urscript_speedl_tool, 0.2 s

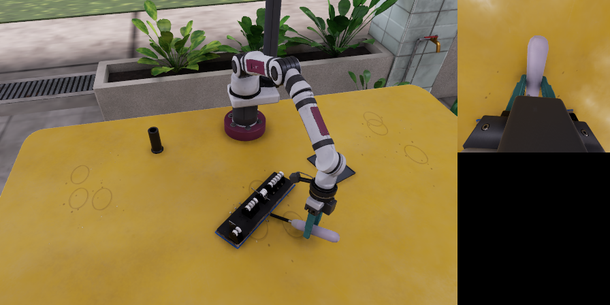R 218 815 546, -8 99 -14, -67 -16 -72, 29. Camera 860, -2 68 73, 100 2 0

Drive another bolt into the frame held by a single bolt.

speedl(in_tool([0.028, 0.001, -0.008, 0.00, 0.00, 0.00]), a=5)
rq_move(255)
